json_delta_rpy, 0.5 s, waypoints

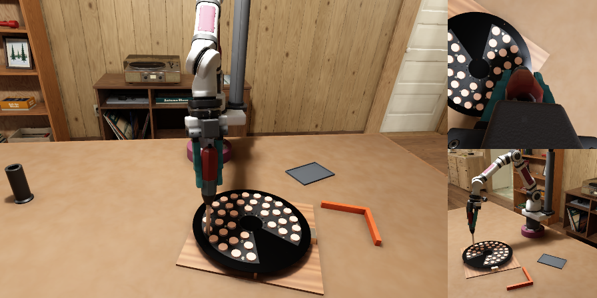R 449 -54 184, 27 4 -96, 15 -99 0, 32. Camera 951 -117 520, -88 16 -46, 16 99 4

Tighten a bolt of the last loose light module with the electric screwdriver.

{"arm": {"position": {"x": 3.0, "y": 2.2, "z": -1.9}, "rotation": {"roll": -0.1, "pitch": 0.2, "yaw": 0.1}, "grip": 0.25}}
